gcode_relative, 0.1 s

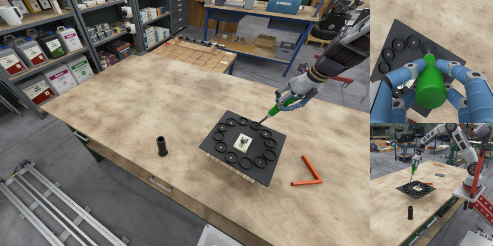R 852 123 268, 10 23 -97, 44 -88 -16, 11, tips 21 -14 144, 18 13 145, -18 4 141, -18 -5 142. Base. Head 30 48. Camera 247 229 684, 58 33 -74, 50 -87 0

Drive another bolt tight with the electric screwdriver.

G91 G1 X-0.1 Y-0.4 Z1.3 A0.0 B0.0 C0.0 S0.0
